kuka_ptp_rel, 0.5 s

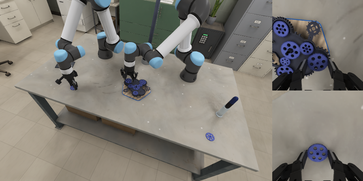R joints -17 18 123 141 90 6, 559 -437 21, 0 0 -100, -40 -92 0, 55. L joints 43 20 110 130 90 41, 370 -50 72, 0 0 -100, -4 -100 0, 55. Camera 1088 195 796, -65 -16 -75, -32 95 7

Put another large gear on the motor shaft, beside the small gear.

R: GRIP(53.7)
L: PTP_REL {A1 0.08, A2 0.49, A3 0.42, A4 1.11, A5 0.17, A6 0.08}
L: GRIP(48.5)
